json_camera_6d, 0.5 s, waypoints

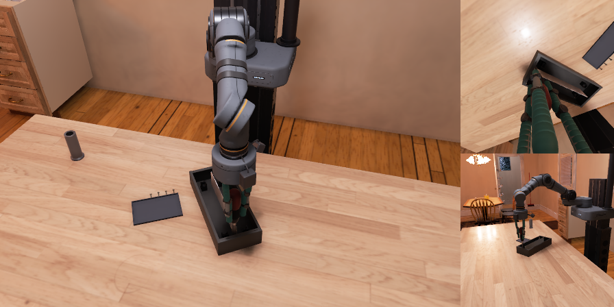R 10 147 972, 1 77 63, -100 0 1, 32. Base. Camera 886, -1 -77 -64
{"arm": {"position": [0.010, 0.147, 0.972], "rotation": [-0.005, 0.633, -0.774, -1.000, 0.002, 0.008], "gripper": 0.032}, "base": [0.000, 0.000, 0.000]}

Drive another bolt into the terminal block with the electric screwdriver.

{"arm": {"position": [0.009, 0.152, 0.976], "rotation": [-0.005, 0.633, -0.774, -1.000, 0.002, 0.008], "gripper": 0.000}, "base": [0.000, 0.000, 0.000]}
